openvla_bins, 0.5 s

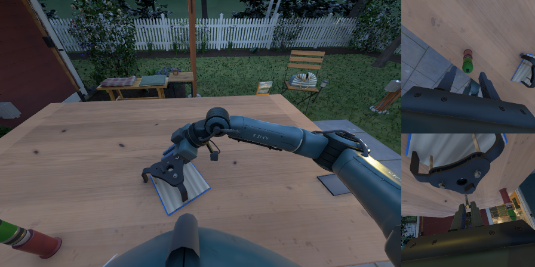R -110 74 459, -73 50 46, -3 66 -75, 13. L -422 138 245, 0 75 66, 83 -36 42, 52. Base. Head -5 41. Camera 503, 0 -75 -66

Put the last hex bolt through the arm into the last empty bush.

123 136 134 130 125 128 0 128 128 128 128 128 128 121 128 128 128 128 128
